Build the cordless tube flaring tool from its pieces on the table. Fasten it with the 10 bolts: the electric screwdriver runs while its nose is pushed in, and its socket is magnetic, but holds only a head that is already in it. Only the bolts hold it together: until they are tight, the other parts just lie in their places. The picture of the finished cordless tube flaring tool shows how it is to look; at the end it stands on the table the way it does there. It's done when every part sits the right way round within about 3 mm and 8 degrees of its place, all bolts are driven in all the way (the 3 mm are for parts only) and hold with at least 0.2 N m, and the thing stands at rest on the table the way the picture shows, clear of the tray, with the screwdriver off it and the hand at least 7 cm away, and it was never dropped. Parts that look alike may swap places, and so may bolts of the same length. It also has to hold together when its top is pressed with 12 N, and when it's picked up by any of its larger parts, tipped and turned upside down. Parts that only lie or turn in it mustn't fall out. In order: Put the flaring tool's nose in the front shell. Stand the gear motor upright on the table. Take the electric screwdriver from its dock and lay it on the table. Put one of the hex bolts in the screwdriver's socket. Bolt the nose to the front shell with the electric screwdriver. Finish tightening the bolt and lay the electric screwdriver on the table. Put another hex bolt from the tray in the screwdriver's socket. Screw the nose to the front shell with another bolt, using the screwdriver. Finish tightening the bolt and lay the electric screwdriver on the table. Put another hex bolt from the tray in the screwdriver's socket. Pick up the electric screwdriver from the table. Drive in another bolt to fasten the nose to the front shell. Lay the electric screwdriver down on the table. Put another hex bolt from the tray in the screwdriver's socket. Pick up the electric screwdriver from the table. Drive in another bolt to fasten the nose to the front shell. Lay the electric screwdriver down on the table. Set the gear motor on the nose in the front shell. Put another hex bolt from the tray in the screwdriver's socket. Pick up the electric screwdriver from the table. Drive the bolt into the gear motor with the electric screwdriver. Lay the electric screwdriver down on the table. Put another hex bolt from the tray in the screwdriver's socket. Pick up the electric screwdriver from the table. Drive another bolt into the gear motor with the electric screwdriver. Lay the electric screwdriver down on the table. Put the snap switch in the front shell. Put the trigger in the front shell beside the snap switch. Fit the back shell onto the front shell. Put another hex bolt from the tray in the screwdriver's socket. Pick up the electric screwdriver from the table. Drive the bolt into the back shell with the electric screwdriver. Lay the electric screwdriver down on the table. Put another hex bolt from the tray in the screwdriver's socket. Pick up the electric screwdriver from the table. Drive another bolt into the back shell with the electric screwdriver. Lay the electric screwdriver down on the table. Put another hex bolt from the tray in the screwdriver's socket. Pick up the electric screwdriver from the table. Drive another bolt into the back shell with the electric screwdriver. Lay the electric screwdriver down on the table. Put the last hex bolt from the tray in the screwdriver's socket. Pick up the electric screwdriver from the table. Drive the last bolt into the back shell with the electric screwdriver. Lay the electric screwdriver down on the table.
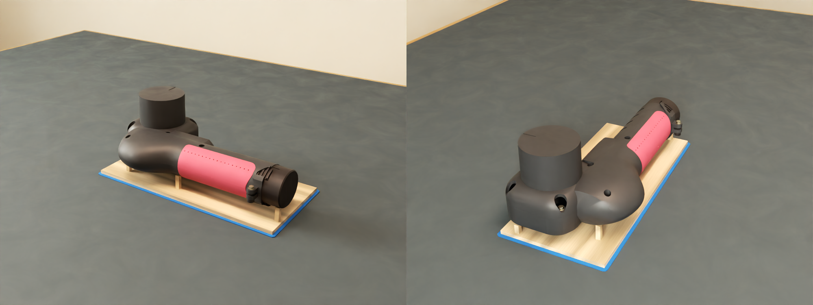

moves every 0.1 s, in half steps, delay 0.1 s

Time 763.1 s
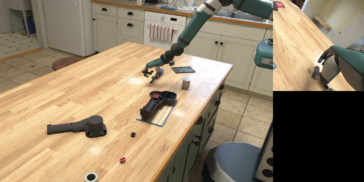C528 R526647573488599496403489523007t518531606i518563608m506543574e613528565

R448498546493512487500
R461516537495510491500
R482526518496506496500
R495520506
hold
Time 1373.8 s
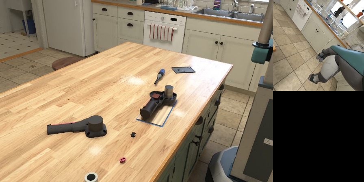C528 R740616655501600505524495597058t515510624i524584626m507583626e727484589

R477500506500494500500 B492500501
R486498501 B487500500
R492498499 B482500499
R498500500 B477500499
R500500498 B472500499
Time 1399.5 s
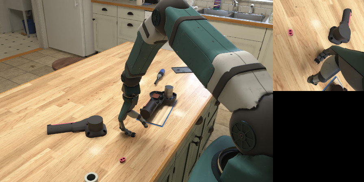C528 R509652451559580491421560513069t516505625i521589626m505590626e526526402

R514506495498554500500
R512506495498558500500i499501500
R511506493498560500500
R509506491500560500500
R507506491498560500500i498503500m499500500
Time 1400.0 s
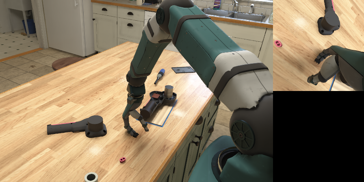C528 R511652449548580465436560548069t515505625i522588626m505589625e528526403

R507506491498560500500
R507506489498560500500
R507506489498560500500i498504499
R507506487498558500500i498505499
R505506486498558500500
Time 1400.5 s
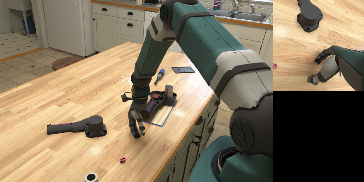C528 R511652445521581445472559576069t516505625i521588625m504589625e531523403

R503506486498560500500
R501506486496560500500i498505500
R499506486496560500500
R499508486496560500500m501500500
R499508486496560500500
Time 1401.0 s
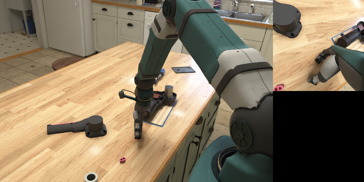C528 R509652443493581442509559580069t516505625i521589625m504589625e532521403

R499508486496560500500
R497508486496560500500
R497508486496560500500
R495508486494560499500i497505500
R493508485494560499500
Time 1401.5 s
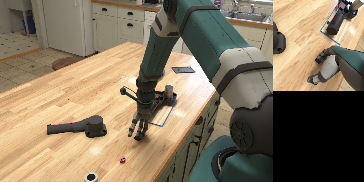C528 R507652442464581454547559566069t516505625i521589625m505589625e532518401

R493508487496558500500
R493510487496558500500i497505499
R491510489494560499500
R489508489494560499500
R489508493494560499500
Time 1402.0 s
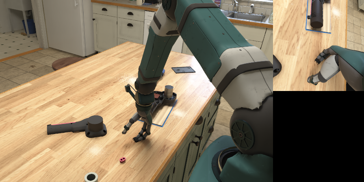C528 R504652442443580480574560530070t516505625i521590625m505589625e530516400

R486508495496560500500
R484508495496556500500
R485508493496548500500i498504500
R493498493496530498500i498503500
R500484496498514500500
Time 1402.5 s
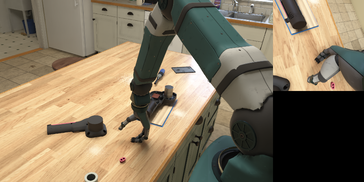C528 R501652443440580504580561497070t516505625i521591625m505589625e528516398

R502474498i499502500
R500472500i501498500
R498480500i502496500
R500488500
hold
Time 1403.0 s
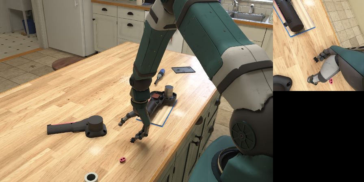C528 R501646443440580505579560494070t516505625i521590625m505589625e529512396

hold
hold
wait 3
Rt500498500i500502501m499497499
Rt499494500i498507501m500479493
Rt500488500i496512500m500463476
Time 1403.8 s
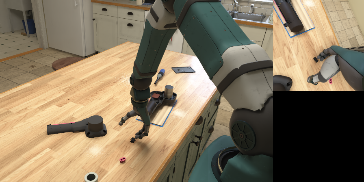C528 R501646443440580505579560494070t515504625i521590625m504589625e529511396

Rt500486499i495512498m502461461
Rt500489498i496508498m502476458
hold
Rm500499489
Rm500499497
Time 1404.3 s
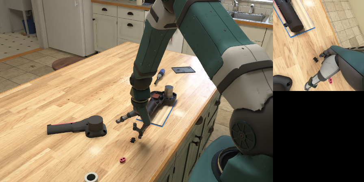C528 R501646443440580505579560494071t515488623i515605624m506544576e529511396

hold
hold
R502496498500498500500t500511501i500494501m500500499
R504486496502494500500t500516501i500489502
R509478495508486503500t500515499i500486500
R510492495518472506500t500511494i500487494
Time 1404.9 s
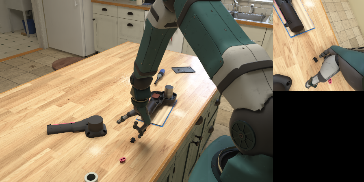C528 R502644442439579504579561497055t515500624i515597625m506544574e530509395

R510510497524460506500t501511487i500489489
R510520499528456504500t501510485i501488484
R510520501530454503500t501510488i501490488
R512520501532454501500t500505493i501491493
R512518499532456499500i500498498
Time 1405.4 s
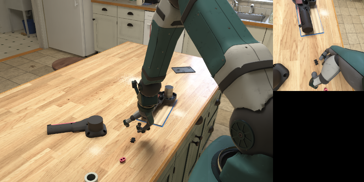C528 R504646442436576499572561534030t516516609i516577610m506544574e532509395

R510518499532458497500t500502499i500499499
R506518499533458493500t500505499i500496499m500500499
R506520499533458491500t500510498i501491497m500500497
R506520497533458489500t501514496i502487495
R508520497535460487500t501512497m500500497
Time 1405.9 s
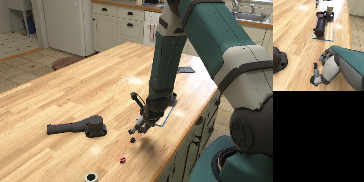C528 R506651441440580497552542574019t516523605i517570606m506544573e533513399

R508520497535462485500t500495502i499506503m500500502
R506520497536462483500m500500502
R506518497536464483500
R504514496531472485500m500500502
R502512498525478488500
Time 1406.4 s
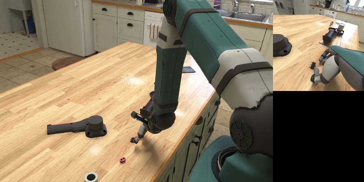C528 R509657441454588506523506597019t517523606i517571608m506544573e532523404

R502508500517484489500t500499500
R502506500513490493500
R502502500506494497500
hold
hold
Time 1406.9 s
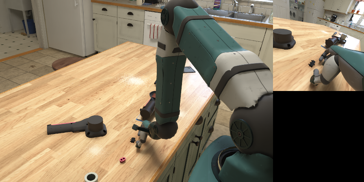C528 R510658441459591512512493599020t517522606i517572608m506543574e532526405

hold
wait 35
R492504503501502506500t500501500i500498500m500500499
R477510508503508514500t500504500i500496499m500500497
R473516510501508516500t501505499i501495498
R481518508501504510500t500501500i500501500m500500501
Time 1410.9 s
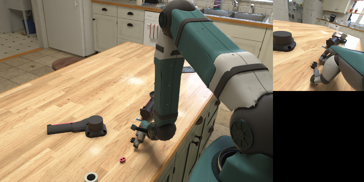C528 R507660442454588514516493598017t517524606i517569607m506544573e530528405

R491516505t500498500
R496514500
R498508500
hold
Rt501502502i501495500
hold
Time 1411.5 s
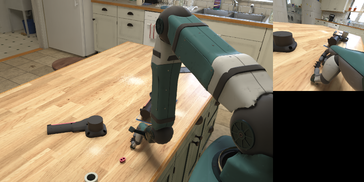C528 R505662443452586515517493598017t517525604i517571607m506543574e529532406

Rt501502502
Rt501502501i500495500
Ri500495500
Rt500498501i500498500
Rt500500501i500499499m500500499
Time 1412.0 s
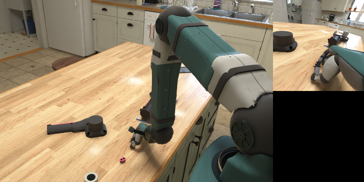C528 R505662443452586514517493598012t517527605i518564608m506543574e529532406

Rt500502500i501497498m500500497
Rt500503500
Rt500504500i501495499m500500497
Rm500500497
Ri500495498m500500497
Rm500500497
Rm500500497
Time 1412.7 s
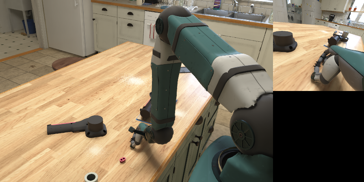C528 R505662443452586514517493598010t518529606i518564608m506544569e529532406

Rm500500497
Rt499503499m500500497
Rm500500497
Rm500501498
R500500504m500501498
R500482502
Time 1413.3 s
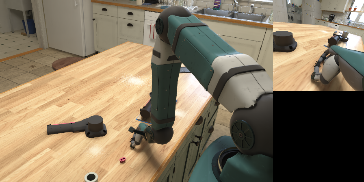C528 R505662443452586514517493598010t518529606i518564608m506544564e529532406

R500470502
R502476500
R502492498
hold
hold
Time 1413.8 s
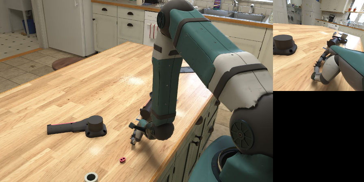C528 R505658443452586515517493598011t518529606i518564608m506545563e529528405

hold
hold
hold
Rt499503498i501495498
hold
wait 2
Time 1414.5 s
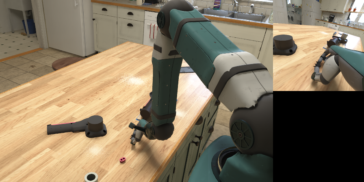C528 R505658443452586515517493598010t517529606i518564608m506545563e529528405

hold
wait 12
Ri501495499
hold
hold
Rt500503498
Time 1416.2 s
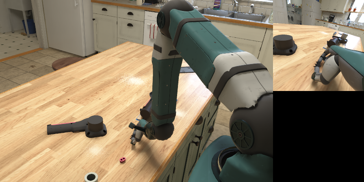C528 R505658443452586515517493598010t517529606i518564609m506545563e529528405

hold
hold
hold
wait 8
Rt501503498
hold
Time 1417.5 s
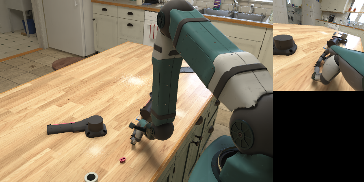C528 R505658443452586515517493598010t517529606i518564609m506545563e529528405

R500494500
R500476502
R500454504
R503430510
R508418521500502498500
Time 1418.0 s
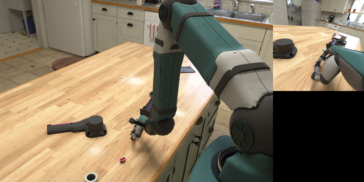C528 R505649444452586515517493598010t518529606i518564609m506545563e531520402

R516428544498506498500
R524446564498508498500
R531468577498510498500
R537482582500510496500
R539492586500510496500
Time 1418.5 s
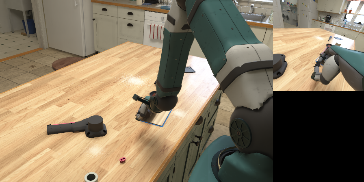C528 R510637458454587517523493597010t518529606i518564609m506545563e537510398

R540494588500510496500
R542498588498510496500
R546500586500510496500
R551500585500510496500
R553500583500510496500
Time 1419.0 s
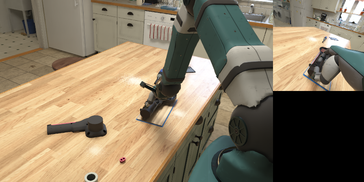C528 R521637480458589520531493595010t518529606i518564609m506545563e544514402

R555502585500510496500
R557504585500510498500
R555502585498508498500
R551502577500508496500
R541516556
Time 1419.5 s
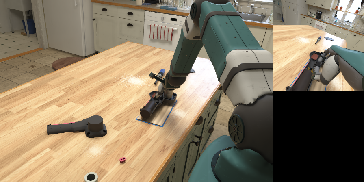C528 R535637504463590522538493592010t518529606i518564609m506545563e552525409

R529532533500504498500
R517534516
R508526505
R504514500
hold
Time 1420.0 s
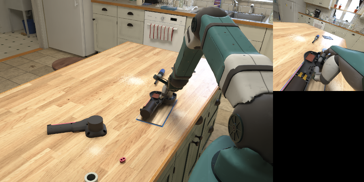C528 R539644508464590522540493591010t518529606i518564609m506545563e554533412

hold
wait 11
Rt499503498
hold
hold
Rt500503498
